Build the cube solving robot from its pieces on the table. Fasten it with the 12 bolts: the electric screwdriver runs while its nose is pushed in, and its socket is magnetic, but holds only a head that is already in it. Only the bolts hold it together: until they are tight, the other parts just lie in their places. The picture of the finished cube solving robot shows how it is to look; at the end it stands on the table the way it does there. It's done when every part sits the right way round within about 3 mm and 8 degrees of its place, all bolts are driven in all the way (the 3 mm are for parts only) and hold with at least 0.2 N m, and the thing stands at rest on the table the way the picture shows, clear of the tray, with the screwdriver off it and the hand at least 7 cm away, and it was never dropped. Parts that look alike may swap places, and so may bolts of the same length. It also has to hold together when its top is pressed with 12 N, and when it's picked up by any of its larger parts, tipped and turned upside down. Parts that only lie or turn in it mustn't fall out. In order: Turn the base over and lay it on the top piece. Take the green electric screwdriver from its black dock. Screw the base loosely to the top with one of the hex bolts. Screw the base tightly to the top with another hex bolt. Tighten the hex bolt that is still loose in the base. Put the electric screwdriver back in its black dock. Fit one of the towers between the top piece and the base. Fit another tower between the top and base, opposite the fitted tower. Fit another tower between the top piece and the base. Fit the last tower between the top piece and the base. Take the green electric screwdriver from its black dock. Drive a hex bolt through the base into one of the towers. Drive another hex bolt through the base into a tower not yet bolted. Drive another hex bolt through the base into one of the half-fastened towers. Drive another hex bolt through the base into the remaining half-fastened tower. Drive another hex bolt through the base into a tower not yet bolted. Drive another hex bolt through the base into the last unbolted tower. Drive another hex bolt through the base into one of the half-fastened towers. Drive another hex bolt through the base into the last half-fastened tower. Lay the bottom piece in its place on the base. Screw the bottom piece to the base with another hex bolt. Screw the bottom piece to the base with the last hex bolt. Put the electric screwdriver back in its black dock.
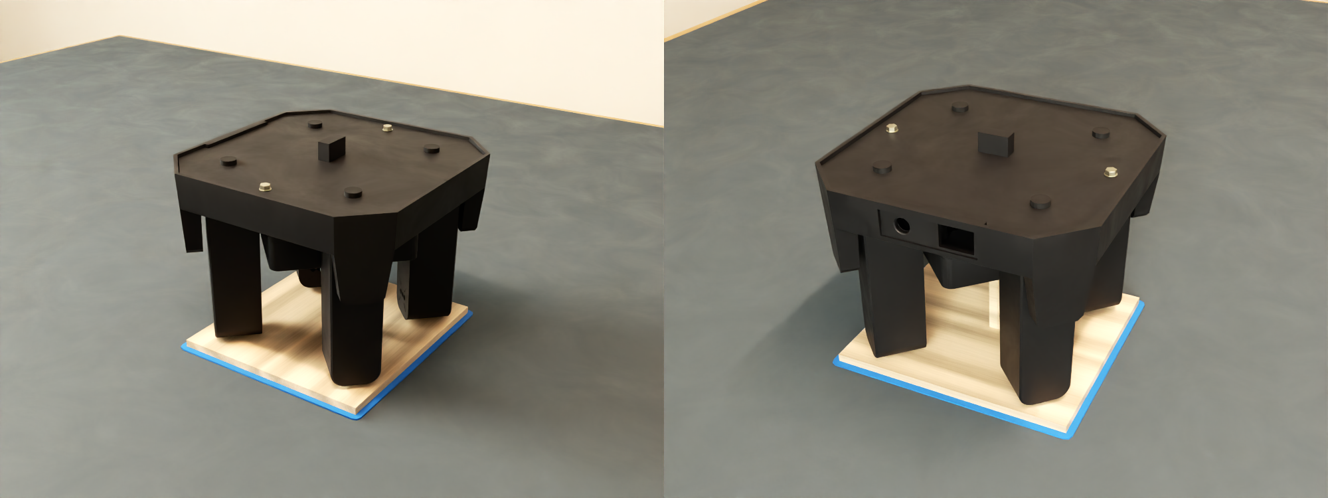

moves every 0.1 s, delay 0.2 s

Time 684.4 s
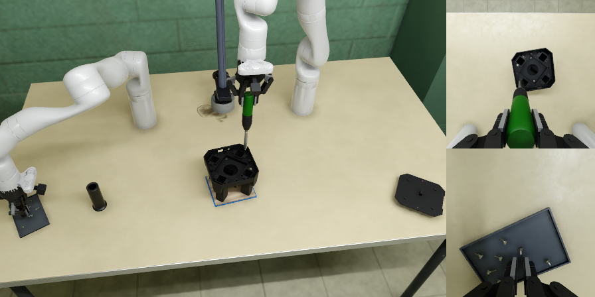C547 R336773432493600499515500401008e411662454 L519692474499600500401499488031e558610543

hold
hold
hold
hold
hold
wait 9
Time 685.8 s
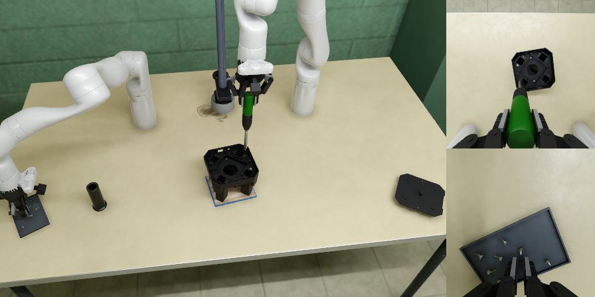C547 R336773432493600499515500401008e411662454 L519692474499600500401499488031e558610543

hold
hold
hold
hold
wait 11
R500501500 L500500500
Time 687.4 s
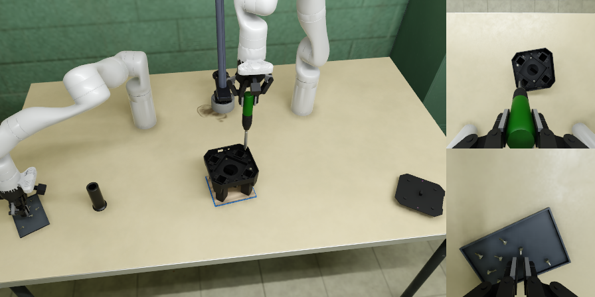C547 R336773432493600499515500401008e411662454 L519692474499600500401499488031e558610543

R500502500 L500503500
R500503500 L500507500
R500504501 L500509500
R500505501 L500510501
R500506500 L500509501
R500505500 L500506501
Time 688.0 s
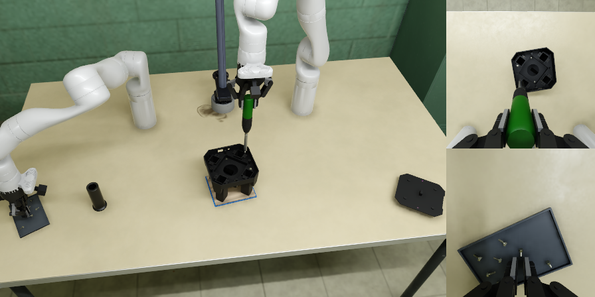C547 R336775432493600499515500401008e410663454 L519695474499600500401499488031e558610543

R499504500 L500504500
L500503499
R500502500 L500502499
L500501499
R500502500 L500500500
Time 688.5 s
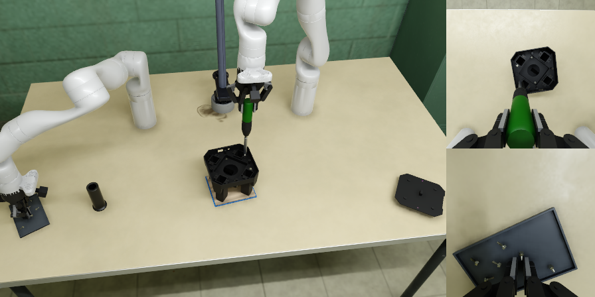C547 R336777432493600499515500401008e410664454 L519699474499600500401499488031e558610543

L500501500
R501502500
L500500500
L500500501
R501502500500500500495 L500501501
hold
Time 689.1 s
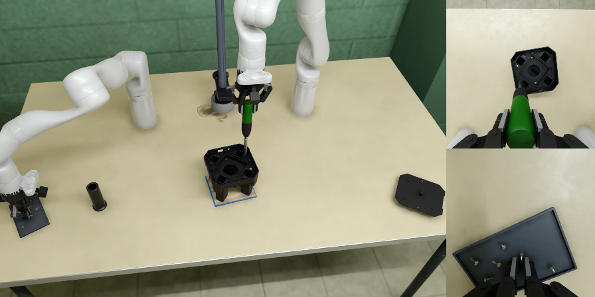C547 R336777432493600499515500401008e410664454 L519699474499600500401499488031e557611542

L500502500
R501499500
hold
R500502500
L500503500
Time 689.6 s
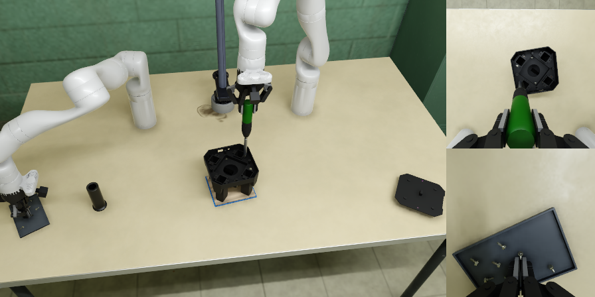C547 R336777432493600499514500401002e410664454 L519699475499600500401499488031e558610543

hold
hold
L500502500
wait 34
R500499501
R500496501 L500501501
R501487501 L500501502
R504477500500500499500
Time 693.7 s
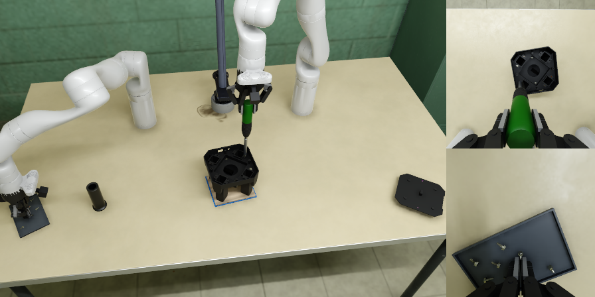C547 R336777432493600499515500401002e410664454 L519700474499600500401499488031e557610543

R509470502500500496500 L501501502
R517469506501500493500 L501501502
R525467510502501490500
R533465514502501487500 L500500502
R539466517502500486500e501478515
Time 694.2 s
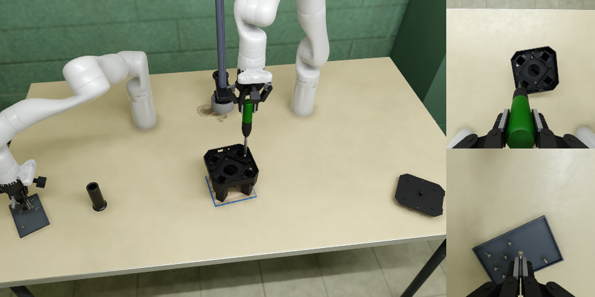C547 R340765434499600500515500401002e411656458 L519700475499600499401499488031e558610543

R543470519502500485500
R548476520503500484500
R549480521503501484500 L501498501
R551485521502500485500
R550488521502500486500
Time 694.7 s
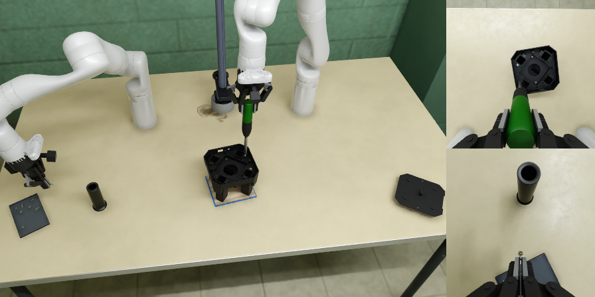C547 R361748443523597503514500401002e412644466 L519700476499600499401499488031e558610544

R550492520502500485500e506491508 L500500499
R551496520502500485500 L499500498
R553501520502500485500 L499500497
R554505520502500484500 L499500497
R552510521502501484500e500504496
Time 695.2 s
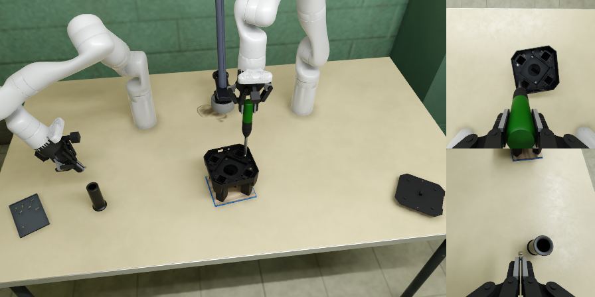C547 R387743455547588506513500401002e416636472 L519700475499600500401499488031e558610543

R551514522502501485500 L500500499
R550519521502500485500 L500499499
R548522520502500485500
R543526518502501485500e491529476
R538529515502501486500
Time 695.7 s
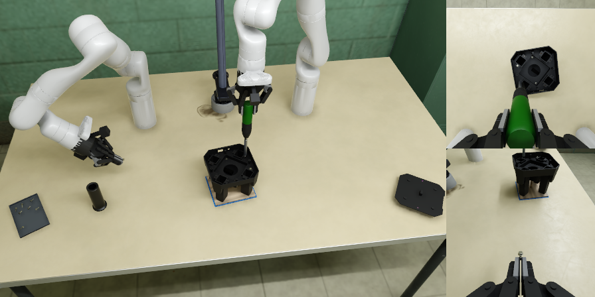C547 R415749466569572509513500401002e417638471 L519701475499600500401499488031e557610542

R533531512502500487500
R530532510501500488500
R523528508501501491500
R514520506501501494500
R506511503500501497500
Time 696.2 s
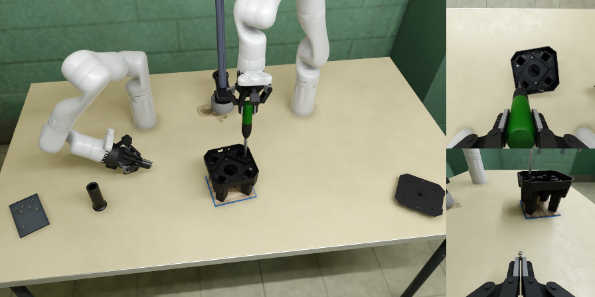C547 R436764474585552511513500401002e411657458 L519700474499600500401499488031e557611542

R502505501
R500502500500500500500
Re502503498
hold
hold
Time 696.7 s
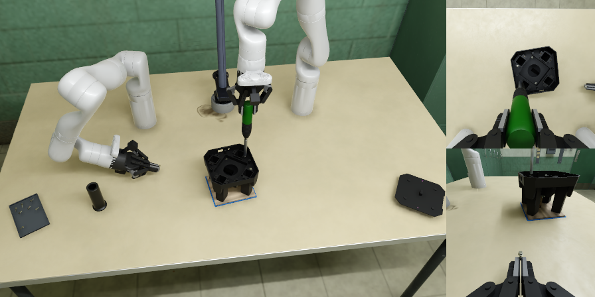C547 R440770476588547511512500401002e408665454 L519700474499600500401499488031e557611542

hold
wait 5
L500500500
hold
L500500500
L500500500
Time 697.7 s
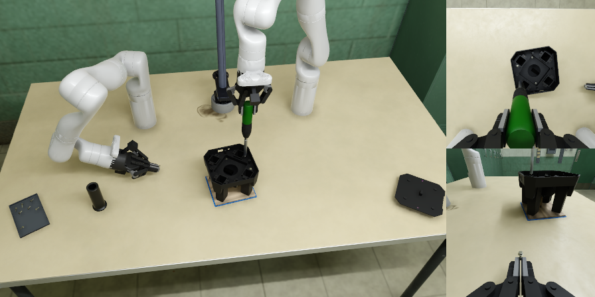C547 R440770476588547511512500401002e408665453 L519701474499600500401499488031e557611542

L500501500
hold
hold
hold
hold
hold
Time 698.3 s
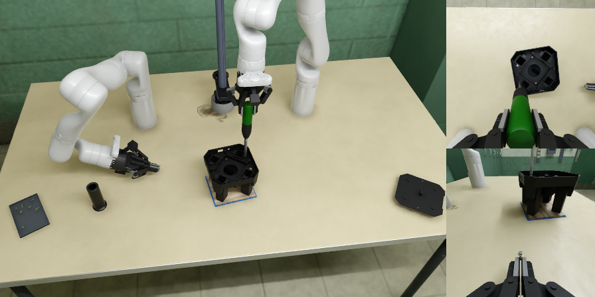C547 R440770476588547511512500401002e408665453 L519701474499600500401499488031e557611542

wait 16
L500501500
L500502500
L500504500
L500505500
hold
hold
L500504500
hold
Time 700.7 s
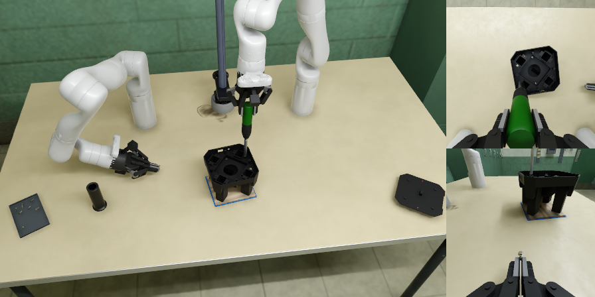C547 R440770476588547511512500401002e408665453 L519701474499600500401499488031e557611542

hold
L500504501
hold
hold
L499503500
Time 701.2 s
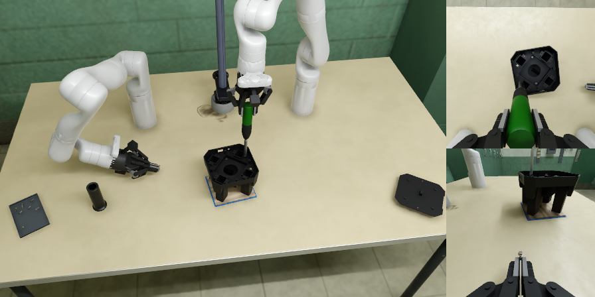C547 R440770476588547511512500401002e408665453 L519702475499600500401499488031e557611542

hold
hold
hold
L500502500
L500501500
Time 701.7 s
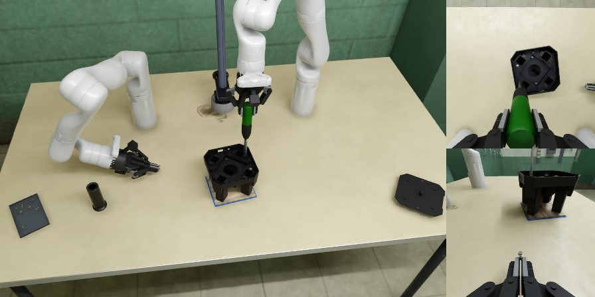C547 R440770476588547511512500401002e408665453 L519702475499600500401499488031e557611542

L500500500
L500499500
hold
hold
hold
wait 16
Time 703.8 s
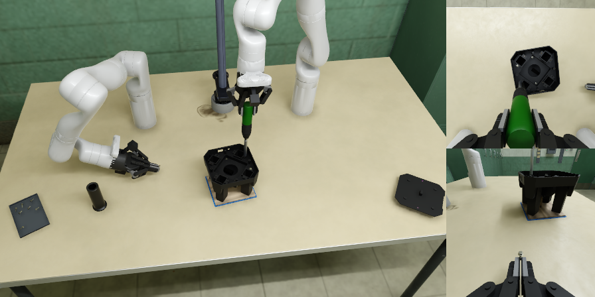C547 R440770476588547511512500401002e408665453 L519701475499600500401499488031e557611542

hold
L500501500
L500503500
L500505500
L500506501
hold
L500504500
hold
L500505500
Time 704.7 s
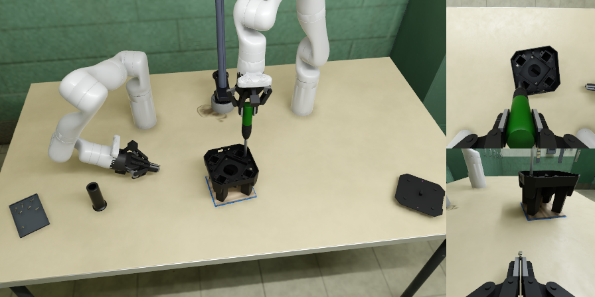C547 R440770476588547511512500401002e408665453 L519702475499600500401499488031e557610543

hold
hold
hold
L500505500
hold
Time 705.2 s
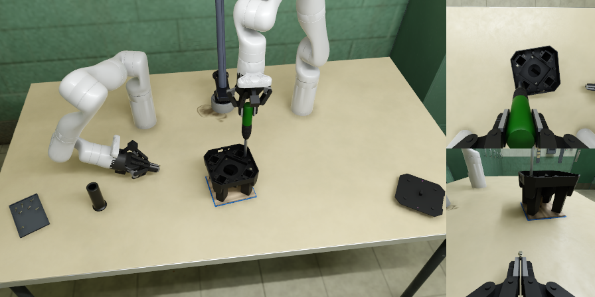C547 R440770476588547511512500401002e408665453 L519702475499600500401499488031e557611542

hold
hold
hold
hold
hold
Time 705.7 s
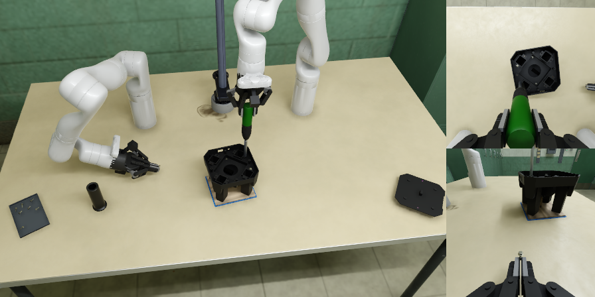C547 R440770476588547511512500401002e408665453 L519703475499600500401499488031e557611542

hold
hold
hold
hold
hold
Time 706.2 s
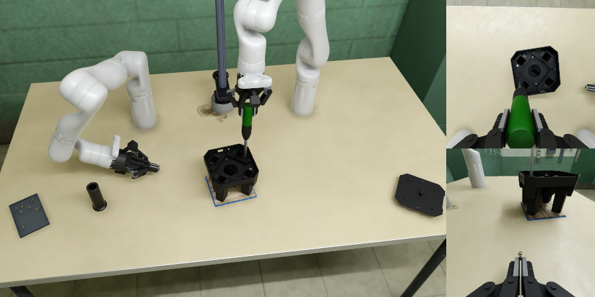C547 R440770476588547511512500401002e408665453 L519703475499600500401499487031e557611542

hold
L500502500
L500501500
L500500500
L500500500
hold
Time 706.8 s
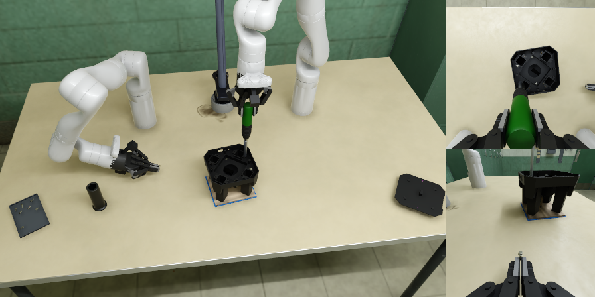C547 R440770476588547511512500401002e408665453 L519702475499600500401499488031e557611542

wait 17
L500500500500498500500
L500500500500496500500
L500500500500496500500
L500499500500497500500
hold
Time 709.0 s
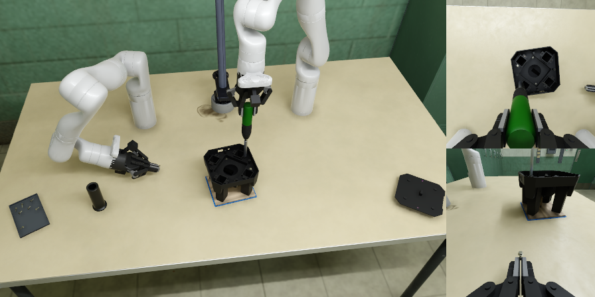C547 R440770476588547511512500401002e408665453 L519702475499600500401499485031e557611542

L500498500
L500497500
L500496500
L500494500
L500494500
hold
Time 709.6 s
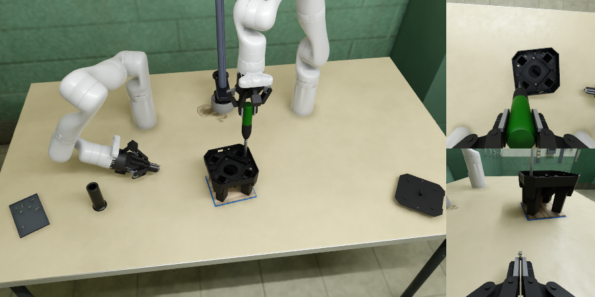C547 R440770476588547511512500401002e408665453 L519702475499600500402499483031e557611543

L500499500
hold
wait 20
L500498500
L500497500
L500493500
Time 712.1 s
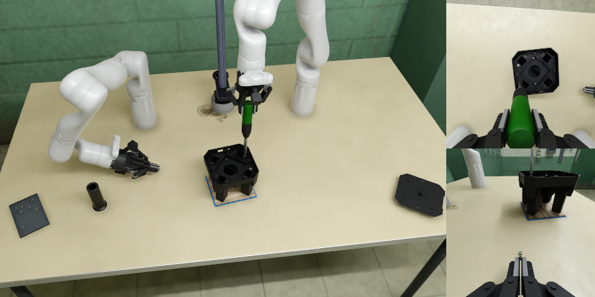C547 R440770476588547511512500401002e408665453 L519700475499600500402499483031e557610543

L499488500500501500500
L497482500500502501500
L494478501500503502500
L486477501499503504500
L475480503499503507500e497500503
